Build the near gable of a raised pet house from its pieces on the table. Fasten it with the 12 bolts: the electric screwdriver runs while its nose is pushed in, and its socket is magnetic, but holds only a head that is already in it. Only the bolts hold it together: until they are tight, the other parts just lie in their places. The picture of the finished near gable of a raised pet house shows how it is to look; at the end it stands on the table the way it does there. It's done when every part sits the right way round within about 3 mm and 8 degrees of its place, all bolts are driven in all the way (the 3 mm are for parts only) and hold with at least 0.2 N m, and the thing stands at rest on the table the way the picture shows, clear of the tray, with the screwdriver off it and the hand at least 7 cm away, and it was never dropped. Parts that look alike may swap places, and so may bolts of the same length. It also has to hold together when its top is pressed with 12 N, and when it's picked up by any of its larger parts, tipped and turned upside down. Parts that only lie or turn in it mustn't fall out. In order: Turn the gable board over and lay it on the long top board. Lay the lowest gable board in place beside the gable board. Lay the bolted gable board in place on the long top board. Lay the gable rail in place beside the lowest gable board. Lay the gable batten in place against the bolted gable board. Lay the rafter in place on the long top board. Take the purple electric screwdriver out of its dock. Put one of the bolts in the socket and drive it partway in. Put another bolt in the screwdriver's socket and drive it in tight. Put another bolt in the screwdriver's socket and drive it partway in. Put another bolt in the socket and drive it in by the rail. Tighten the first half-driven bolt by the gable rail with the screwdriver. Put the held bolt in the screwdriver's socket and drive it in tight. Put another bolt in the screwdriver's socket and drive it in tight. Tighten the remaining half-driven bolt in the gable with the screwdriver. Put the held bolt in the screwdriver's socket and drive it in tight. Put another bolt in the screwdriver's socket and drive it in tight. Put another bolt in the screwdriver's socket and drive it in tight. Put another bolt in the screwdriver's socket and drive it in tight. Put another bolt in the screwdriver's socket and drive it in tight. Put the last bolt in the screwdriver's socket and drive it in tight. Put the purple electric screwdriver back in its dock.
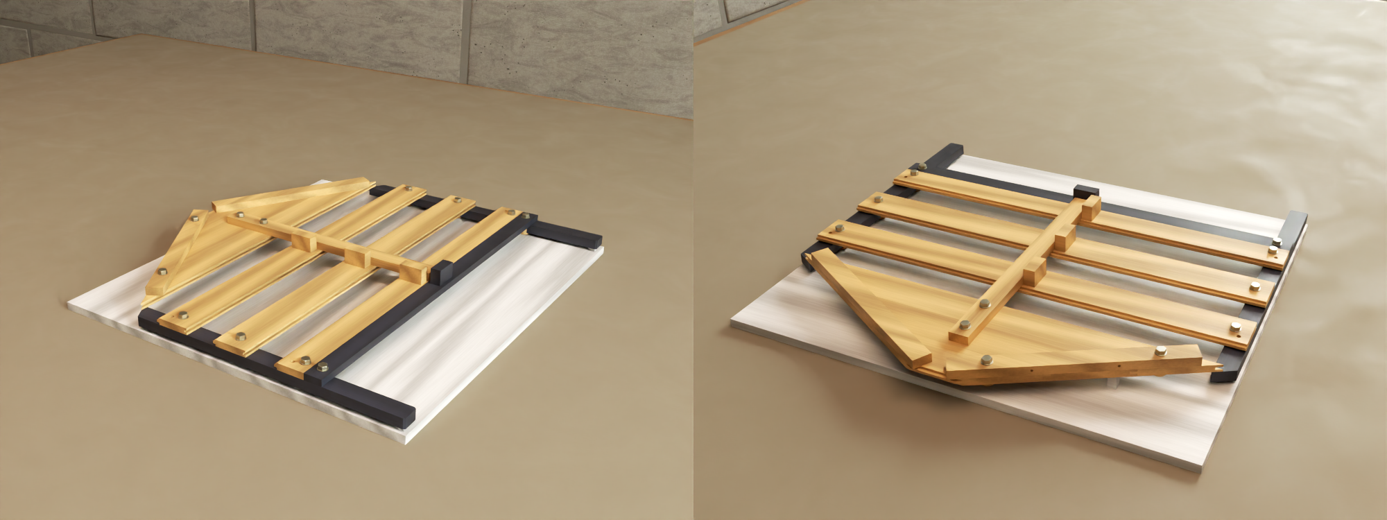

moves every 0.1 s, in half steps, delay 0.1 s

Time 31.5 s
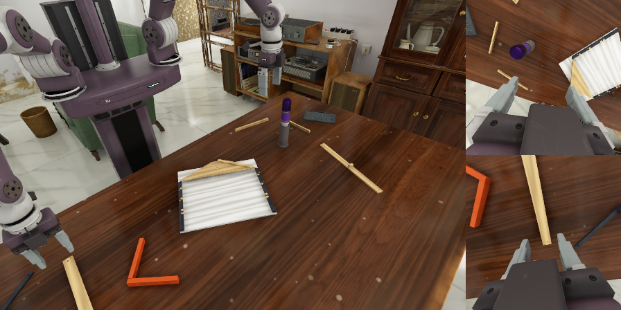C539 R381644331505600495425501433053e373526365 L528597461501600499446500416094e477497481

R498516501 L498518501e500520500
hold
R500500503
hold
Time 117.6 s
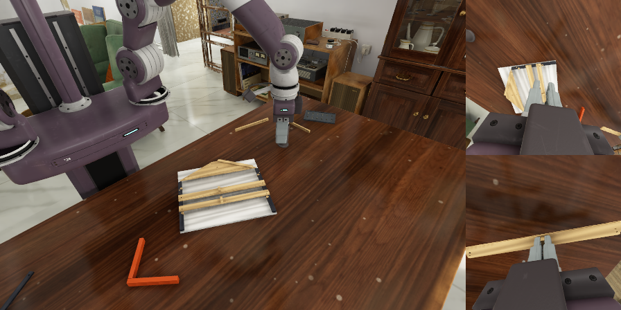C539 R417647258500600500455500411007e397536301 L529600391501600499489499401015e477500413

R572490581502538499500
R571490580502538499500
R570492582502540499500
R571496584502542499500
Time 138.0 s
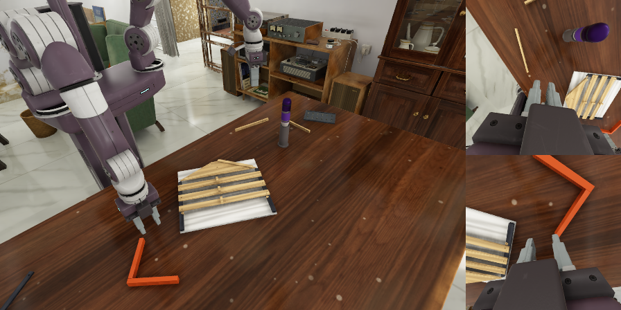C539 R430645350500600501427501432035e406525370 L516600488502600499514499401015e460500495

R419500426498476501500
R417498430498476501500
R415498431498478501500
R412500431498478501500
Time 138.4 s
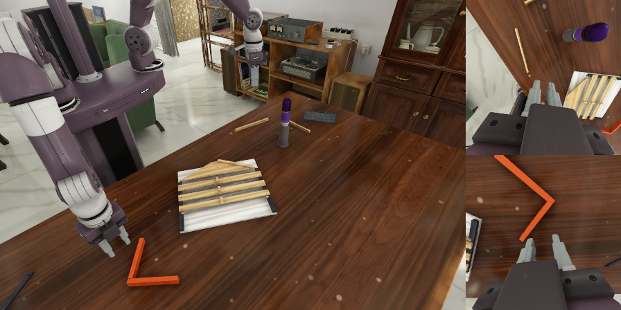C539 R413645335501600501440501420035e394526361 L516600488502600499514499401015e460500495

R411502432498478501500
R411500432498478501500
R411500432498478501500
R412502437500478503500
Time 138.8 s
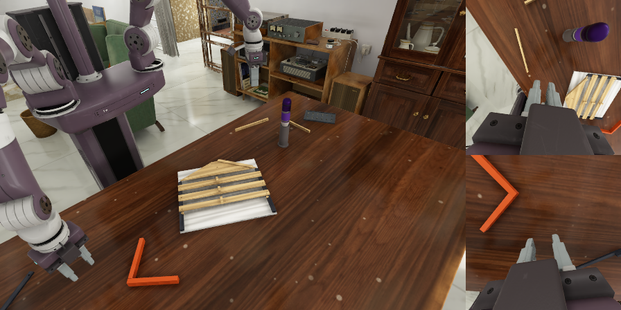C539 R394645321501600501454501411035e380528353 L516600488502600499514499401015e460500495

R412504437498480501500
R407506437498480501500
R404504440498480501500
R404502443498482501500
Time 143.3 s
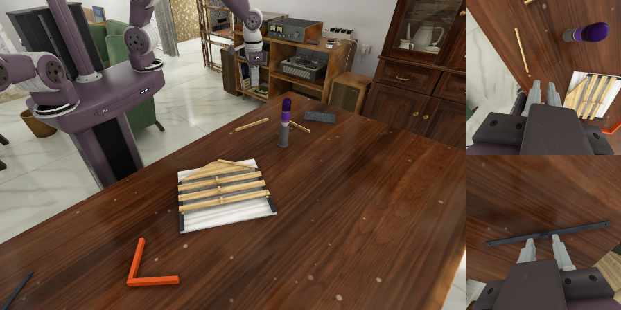C539 R348654293500600501486501401035e352550343 L516600488502600499514499401015e461500495

R498540501
R500526503
R500510503
R500500503
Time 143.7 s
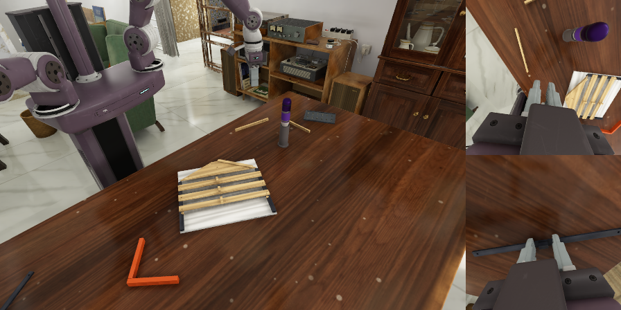C539 R348662293500600501487501401035e352556343 L516600488502600499514499401015e461500495

hold
hold
R500498503500500500465
hold
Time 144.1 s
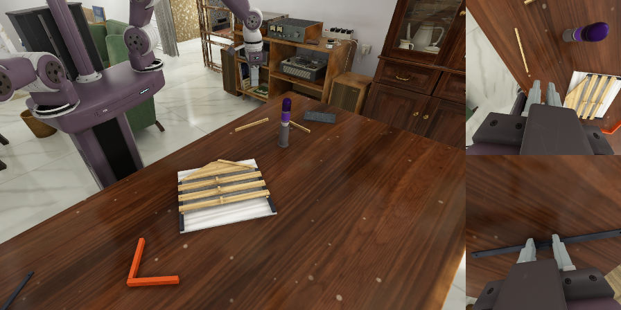C539 R348662293500600500487500401017e352556343 L516600488502600499514499401015e461500495

hold
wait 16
R501478502
R506450501500502500500
R529436505500506500500
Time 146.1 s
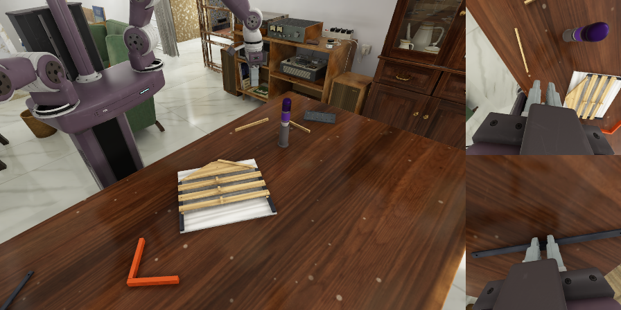C539 R348659293500600500487500401017e352551343 L516600487502600499514499401015e461500495

R561442511500512500500
R585458516500518500500
R599474521502520499500
R602482528502520499500
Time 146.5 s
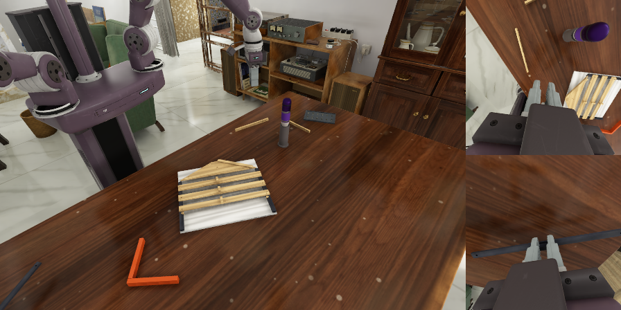C539 R362649295500600499477499403017e363541345 L516600488502600499515499401015e461500495

R601482534502522499500
R601484537502522499500
R601488541502522499500
R600492542502522499500
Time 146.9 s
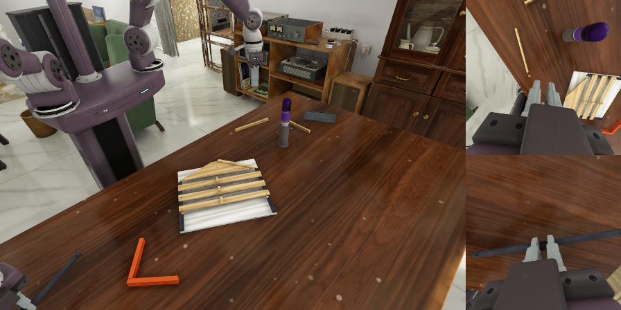C539 R383646302499600500461500408017e376536348 L516600488502600499514499401015e460500495

R600492542499522498500
R598494546499522498500
R596494547502522499500
R596498550502524499500
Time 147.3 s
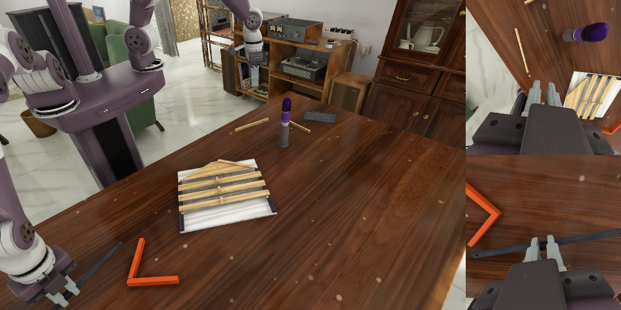C539 R405645311499600500447500415017e389534353 L516600488502600499514499401015e460500495

R593500550502524499500
R591502554500522497500
R589500558499522498500
R587500562500522500500
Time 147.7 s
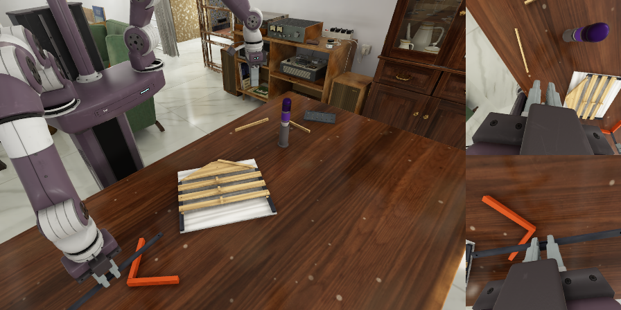C539 R425645321500600500433500426017e402534360 L516600488502600499514499401015e460500495

R584498564502522499500
R582496565500522497500
R582494568500524497500
R580496569502524499500
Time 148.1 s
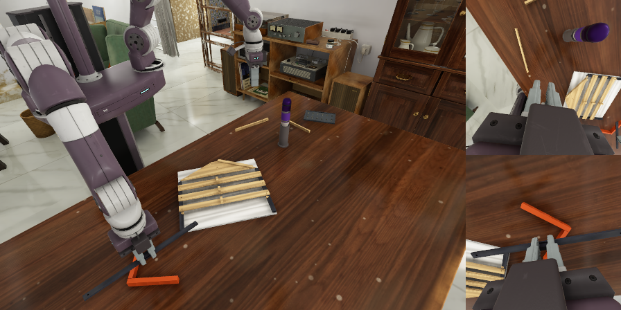C539 R443645335500600500421500438017e413535369 L516600488502600499514499401015e460500495

R579500571502522499500
R577502572500520500500
R576502573499522498500
R574500574500522497500
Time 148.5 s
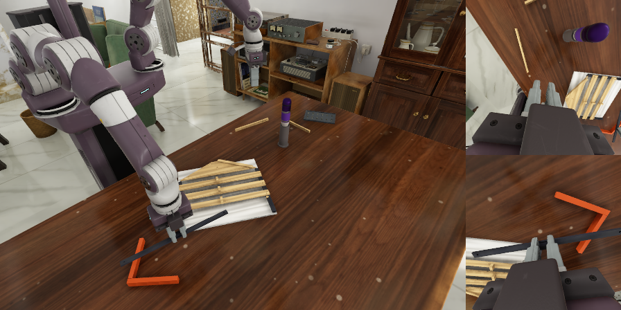C539 R460645350499600500412499452017e422537379 L516600488502600499514499401015e460500495

R571500577502520499500
R569500578502520499500
R563502580500520497500
R556508580500520497500
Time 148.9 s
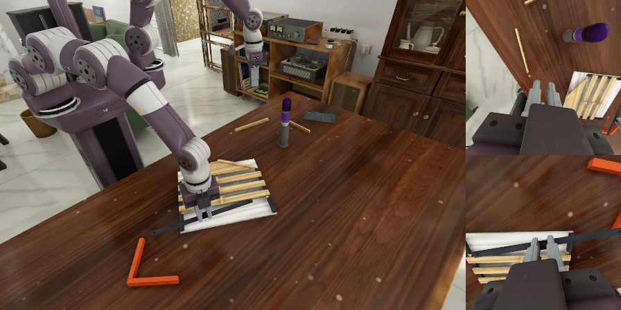C539 R476645366499600500406499467017e430542389 L516600488502600499514499401015e460500495

R553514583502520499500
R540522563502514499500
R520530533500506497500
R507528512500502497500
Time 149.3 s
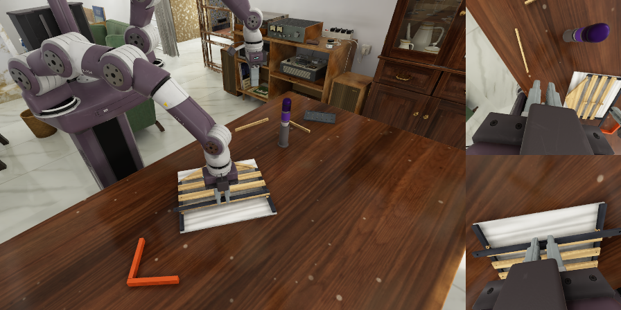C539 R486649381499600501402499478017e434549397 L516601488502600499514499401015e460500495

R501518504
R500506500
R498502501
R500500500
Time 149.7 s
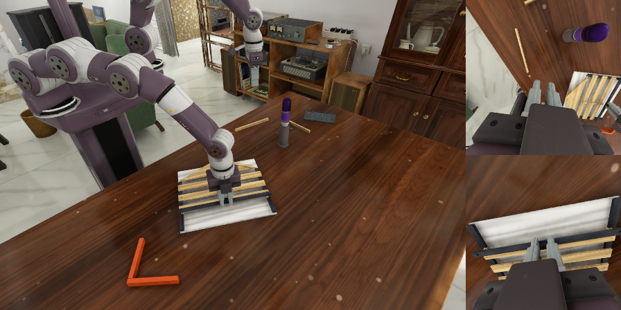C539 R487653381500600501402500479017e435552397 L516600488502600499514499401015e460500495

hold
R497498500500502500500
hold
R497498500
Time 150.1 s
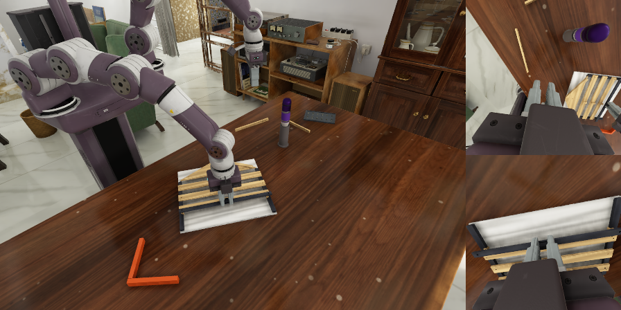C539 R487653382500600501402500480017e435553398 L516601488502600499514499401015e460500495

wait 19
R497500500
R497510500
R496518501
R494516502
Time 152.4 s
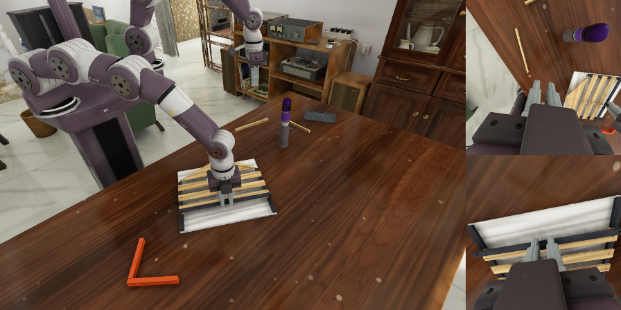C539 R487655382499600501402500480017e435555397 L516600488502600499514499401015e460500495

R495508506
R495508506
R497508502
hold
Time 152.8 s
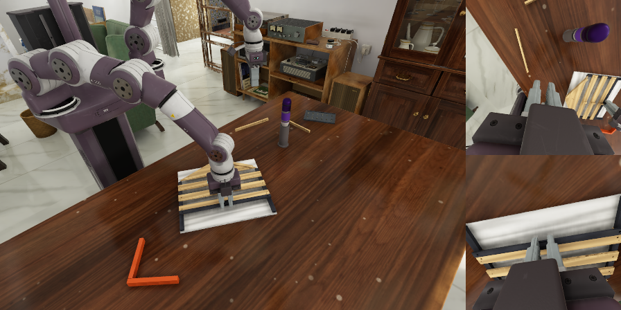C539 R487658383500600501402500480017e435556398 L516600488502600499514499401015e460500495

hold
R497504500
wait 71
R497504500500500500515 L497500500500502500529
R497504500500500500508 L498506504500514500500
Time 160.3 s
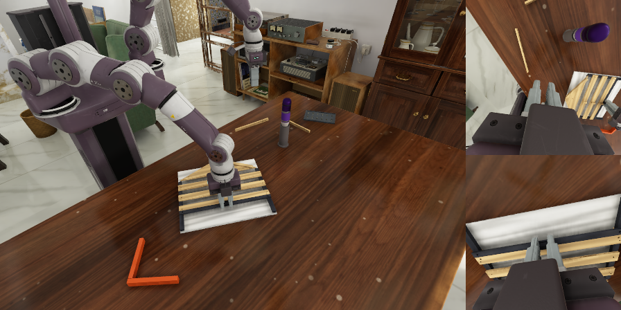C539 R487658383500600501402500480017e435556398 L516601488502600499514499401017e460500495

R496502498 L500516510500530500500
R498474497 L501526514500546500500
R494446495 L501532517502556499500
R481432479500506500500 L499532518502560499500
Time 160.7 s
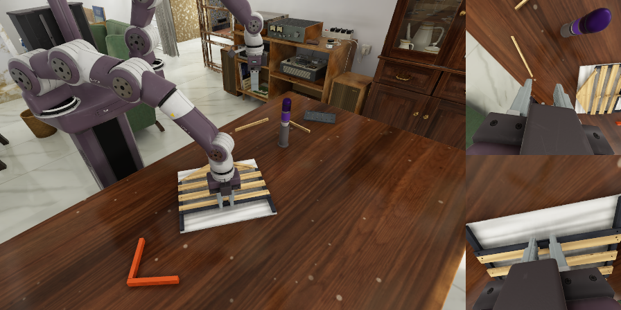C539 R486653382500600501402500480025e435551398 L517606491501600499483499401044e463503496

R469428459500512500500 L499534518500562500500
R456436443500514500500 L501534517500562500500
R448446432500518500500 L502534519502562499500
R443452428501520502500 L500534520500562497500
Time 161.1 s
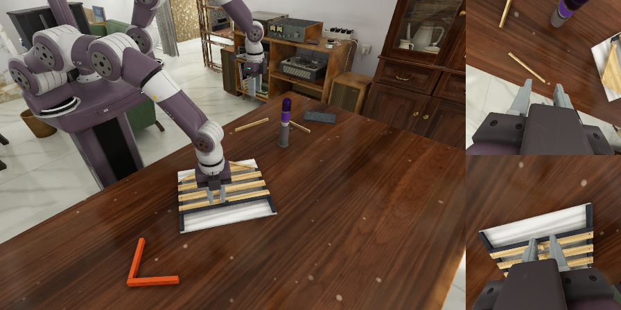C539 R478640371501600500401501490025e429536391 L517614495501600499440500420044e467508498

R438452429501520502500 L497534520499560498500
R434452432500520503500 L499534518502562499500
R430452438498520501500 L499534518502562499500
R428452442498520501500 L499534518502562499500
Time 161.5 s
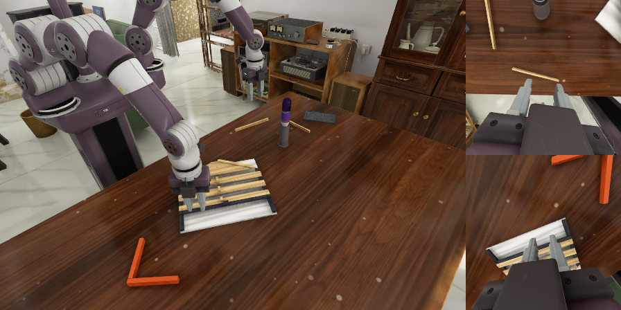C539 R465630357501600500400501505025e421525383 L518622499501600499411500455044e470513500

R429450446501520502500 L499534518500560500500
R426448448501520502500 L499534518500560500500
R422450451500520503500 L499534518500562497500
R421450452500522503500 L497536520500562497500
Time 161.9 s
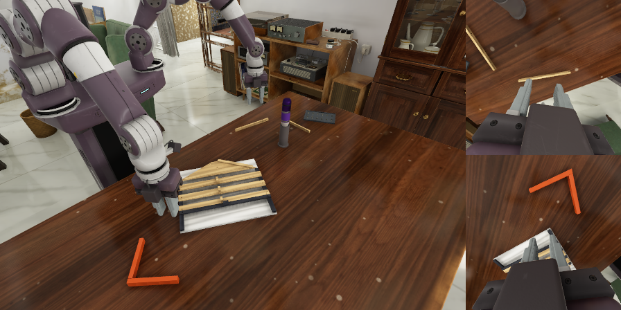C539 R450619346501600501402501519025e410515379 L518630503501600499400501499044e473518503

R421450455498522501500 L497536520502560499500
R419450459500522500500 L499534521502562499500
R417450463501522502500 L496534521500562500500
R417448467500520503500 L496534521500560500500
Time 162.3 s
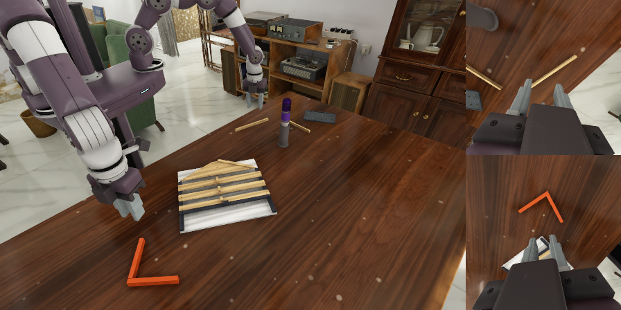C539 R433609337501600500406501535025e398505376 L518638508500600499410501544044e476524505

R420450471500520503500 L496534521500560500500
R439462479501516502500 L499534521500560497500
R459476486501510502500 L497532520500558497500
R474486492500506503500 L499526516500546500500
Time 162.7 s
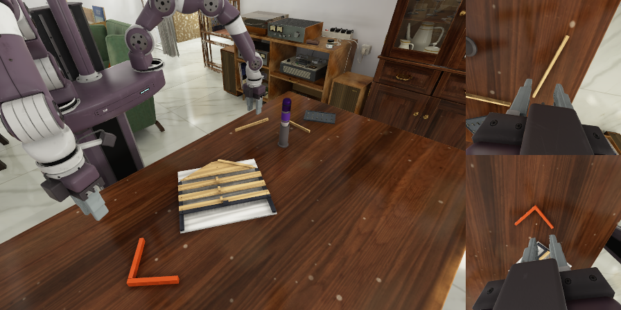C539 R420601333501600501411501545025e389499377 L517646512501600499438501579044e478531508

R484492495498504501500 L500516510500530500500
L499508506502518499500
R494496499 L498502501500510497500
R496498498
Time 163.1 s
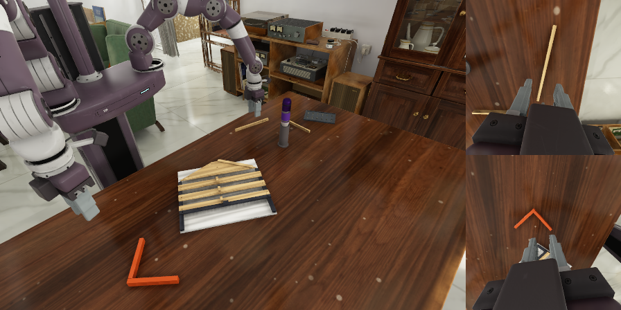C539 R418600332501600500412501547025e388499377 L518648513501600500452501588044e479533509

L497498500500500500500
L498498501
R498498501
hold
hold
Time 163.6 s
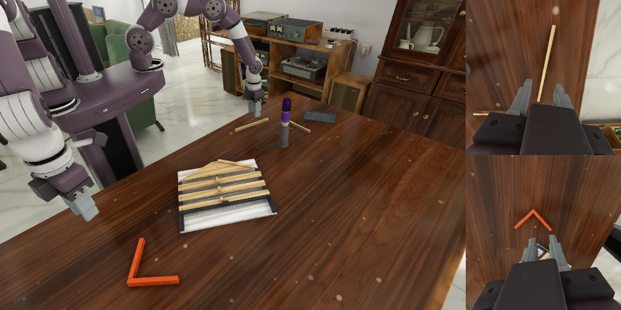C539 R418600332500600500412500547025e388499377 L518648513501600500452501588044e479533509

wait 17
L497498500500500500479
L489508496
L476522488499502498500
L467540483
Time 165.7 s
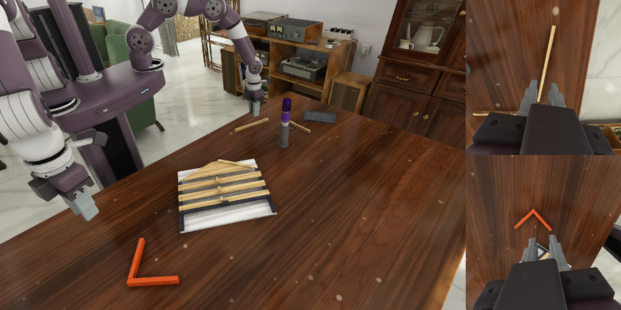C539 R418600332500600500412500547025e388499377 L516650513501600499452501588023e479534509

L463554481498500497500
L469554486
L484544492
L492528496
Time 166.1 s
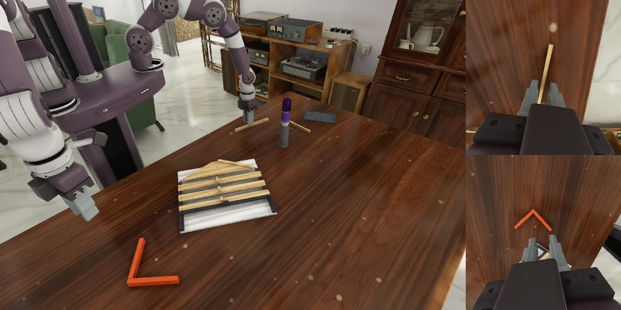C539 R418600332500600500412500547025e388499377 L510661509502600498452502588023e480541507

L497510500
hold
hold
L498498501500500500477
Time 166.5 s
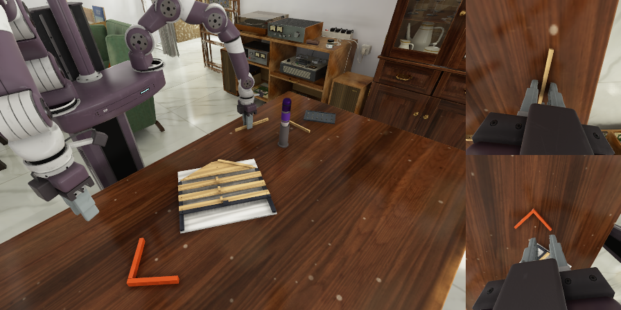C539 R418600332500600500412500547025e388499377 L510663509502600498452502588023e480542507

hold
hold
hold
hold
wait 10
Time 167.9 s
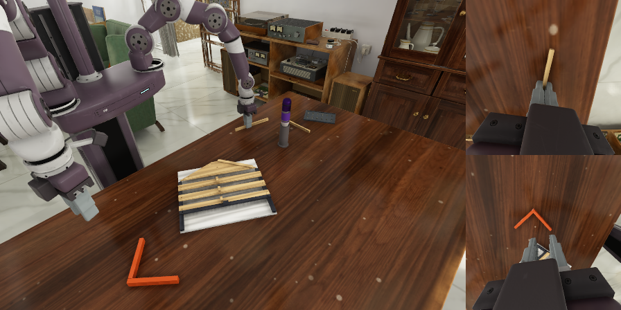C539 R418600332500600500412500547025e388499377 L510664509502600498452502588005e480542507

hold
L497496500
L499478498
L500454497500498500500
L504440482498482501500
L511438464498462501500
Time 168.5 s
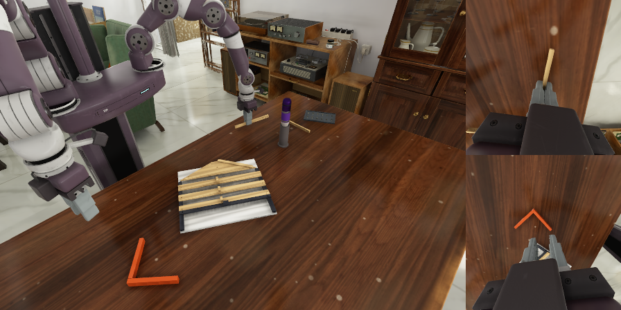C539 R418600332500600500412500547025e388499377 L510656508502600498448503585005e479535506

L511448452500448503500
L509464446500440503500
L506474442500438503500
L506478442498440501500
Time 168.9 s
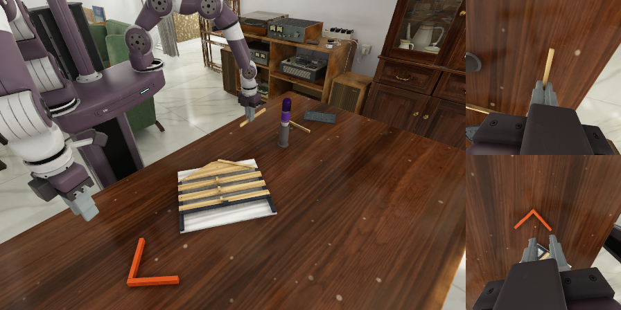C539 R418600332500600500412500547025e388499377 L513647496502600499417502556005e477529498

L504476442498438501500
L505474441498438501500
L502474440498438501500
L498476441500438500500
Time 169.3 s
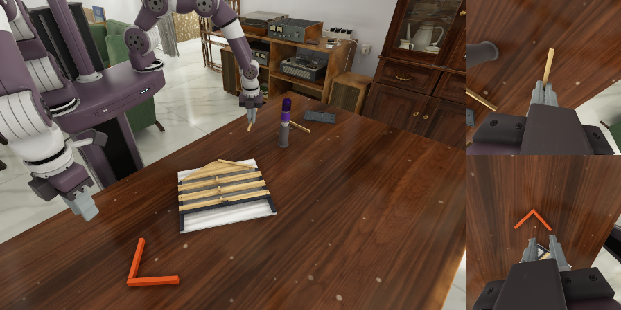C539 R418600332500600500412500547025e388499377 L514642483501600498401502513005e476526490

L495476441501438502500
L495474441500438503500
L495474441498438501500
L492476440500438500500
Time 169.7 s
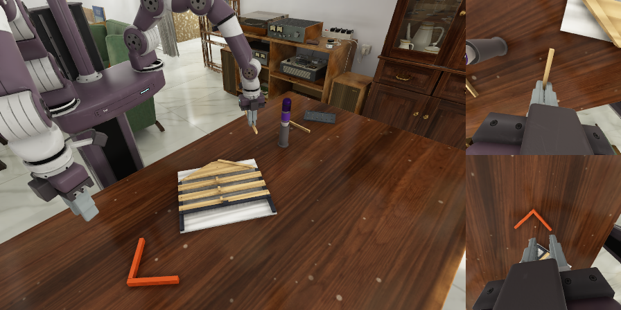C539 R418600332500600500412500547025e388499377 L513637470501600499405501467005e473523482

L490476440500440500500
L487476440498440501500
L485476441498438501500
L484476442500440500500
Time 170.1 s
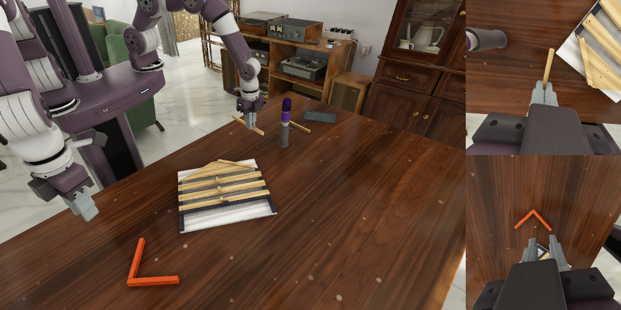C539 R418600332500600500412500547025e388499377 L510632457501600500429500429005e470520475

L485480454500452500500
L489486468498466501500
L494492482497480500500
L497494492500490500500
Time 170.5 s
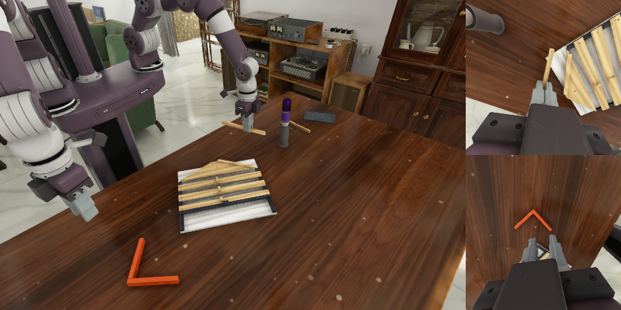C539 R418600332500600500412500547025e388499377 L508629449501600499451500413005e467519471

L496496498500494500500
hold
L498498501
hold
hold
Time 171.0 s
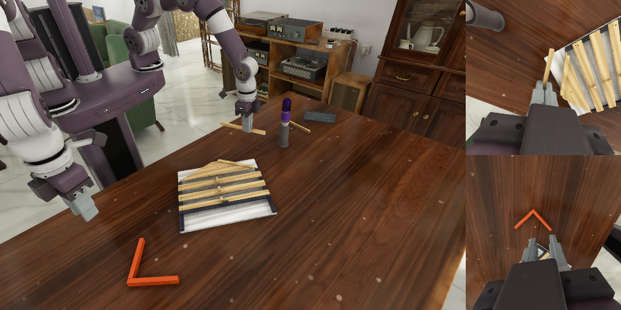C539 R418600332500600500412500547025e388499377 L507629448500600499453500412005e467519470

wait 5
B500504497
B499512489
B498523479
B498534469
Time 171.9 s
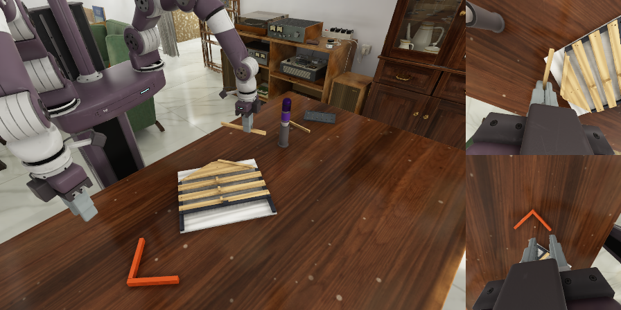C539 R416601333501600500413500549025e388498381 L508629448501600500451500413005e469519472

L502500509 B498544461
B498552454
B497559447
B497564442
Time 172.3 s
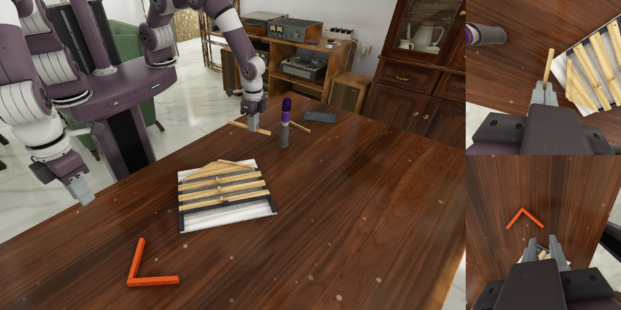C539 R410600346501600500419500559025e387498398 L515629449500600499441500419005e480519477

B498566440
B498568440
B498566441
B498562444
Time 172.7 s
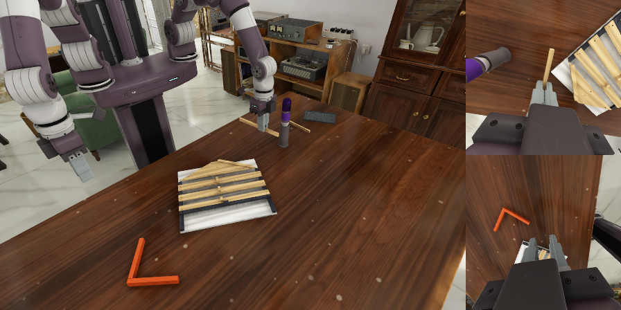C539 R403600366501600500431500573025e389499421 L524629448500600499428500431005e495519482

B498558448
B498550455
B498541463
B498532471
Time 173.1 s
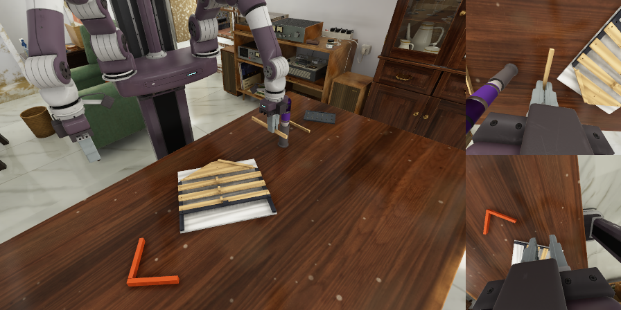C539 R400600383500600500443501582025e394499438 L532629446500600499418499442005e507519484

B499521481
B499510491
hold
hold
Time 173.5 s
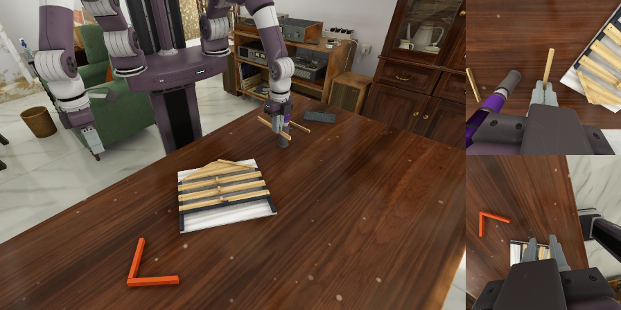C539 R399600388500600500447500585025e395499442 L535629445500600499416499446005e510519484

hold
hold
hold
hold
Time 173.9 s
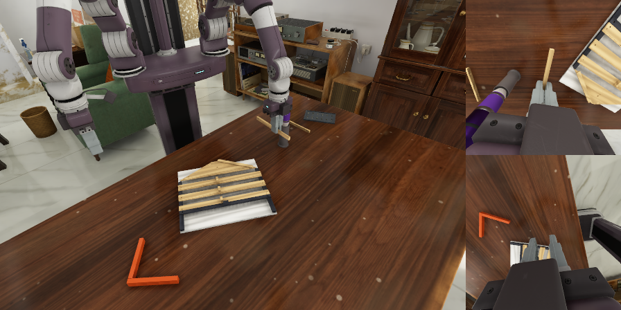C539 R399600388500600500447500585025e395499442 L534629445500600499416500446005e510519484

hold
hold
hold
hold
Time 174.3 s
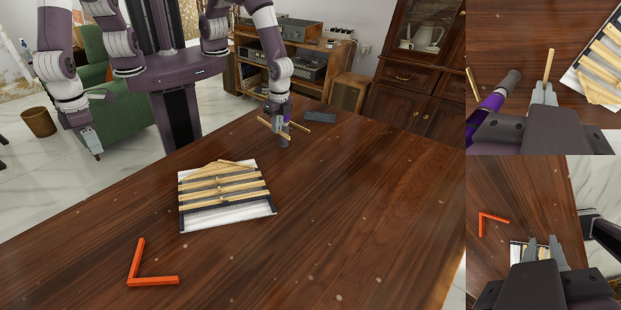C539 R399600388500600500447500585025e395499442 L534629445500600499416500446005e510519484

hold
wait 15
R515500506499492496505 L488498494495500504500
R542506513497480490500 L465498481487498510500
R570512522494468482500 L440498468478498517500
